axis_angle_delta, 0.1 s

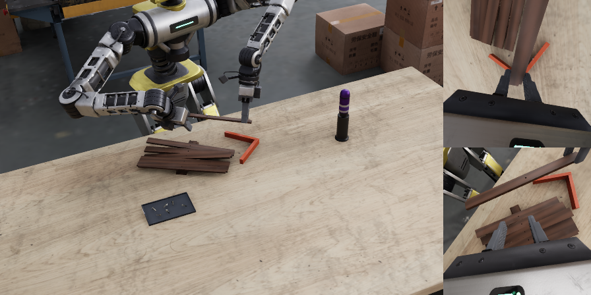R 365 -202 131, -28 52 -81, 86 50 2, 46. L 434 7 105, 13 -27 -95, -70 66 -28, 27. Base. Camera 1706 -931 1139, -68 44 -59, 59 81 -7

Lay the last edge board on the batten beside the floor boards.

right position: 0.0 -0.2 -0.2; rotation: -0.92 0.38 -0.10 1.0
left position: -2.2 -3.1 -1.7; rotation: 0.93 0.33 -0.16 12.3; gripper: 1.5
base: 0.0 0.0 0.0
